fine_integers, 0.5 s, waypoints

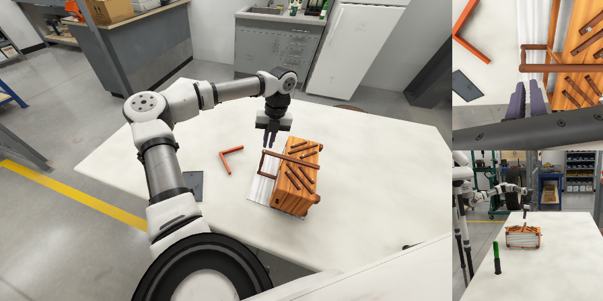R 613 -284 211, -16 7 -98, -41 -91 0, 9. Base. Head -16 49. Camera 245 -21 666, 63 -18 -76, -27 -96 0
61324,-28367,21072,-30260,6528,2683,902,0,0,0,-2767,8568

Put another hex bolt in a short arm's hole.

64216,-18309,19961,-28623,14131,-1959,1006,-10,-15,-4,-2756,8568
